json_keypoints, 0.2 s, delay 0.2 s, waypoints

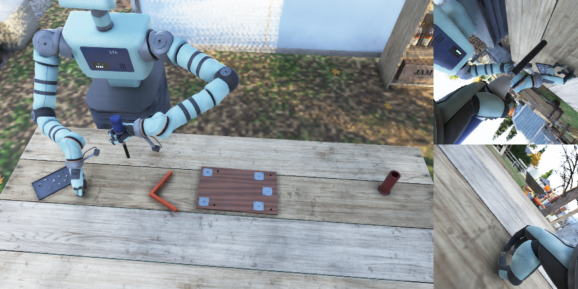R 537 -56 762, 0 0 -100, 100 10 0, 5, tips 14 27 91, 15 52 92, 5 37 62. L 487 87 1021, 62 -76 -16, 78 60 16, 0, tips 31 -54 86, 17 -30 63, 5 -28 61. Base. Camera 1201 517 1905, -63 -5 -77, -7 100 0
{"right": {"points": [537.5, -55.5, 882.1, 525.0, -57.0, 762.1, 549.6, -54.6, 762.1], "thumb": [14.4, 26.9, 90.6], "index": [15.1, 51.6, 91.6], "middle": [5.1, 36.7, 62.2]}, "left": {"points": [412.4, 178.5, 1041.2, 495.0, 92.8, 1023.1, 479.3, 80.7, 1019.9], "thumb": [30.6, -53.7, 86.0], "index": [16.6, -30.2, 62.5], "middle": [4.7, -28.0, 60.7]}, "base": [0.0, 0.0, 0.000]}

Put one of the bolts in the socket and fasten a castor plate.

{"right": {"points": [537.2, -53.9, 881.3, 527.3, -56.3, 761.3, 547.2, -54.3, 761.3], "thumb": [14.4, 31.9, 90.6], "index": [15.1, 46.6, 91.6], "middle": [5.5, 36.7, 62.1]}, "left": {"points": [412.4, 178.6, 1041.7, 495.0, 93.0, 1023.0, 479.3, 81.0, 1019.9], "thumb": [28.0, -63.5, 80.3], "index": [17.3, -37.0, 42.4], "middle": [4.6, -36.9, 45.6]}, "base": [0.0, -0.6, 0.000]}
